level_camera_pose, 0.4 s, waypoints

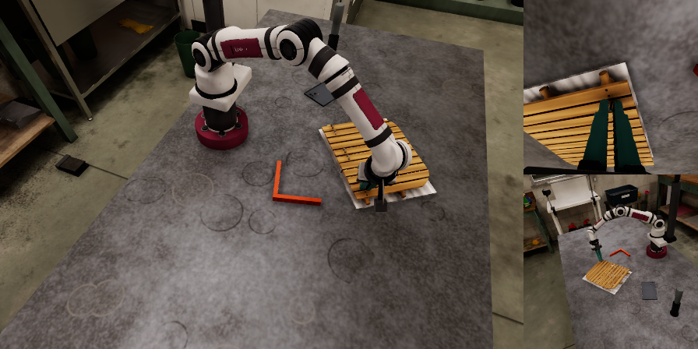R 280 691 492, 11 93 36, -98 4 20, 6. Camera 745, 0 79 61, 100 0 0
R570673373511593536402504520006

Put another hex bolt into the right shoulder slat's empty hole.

R570673373511593536402504520000
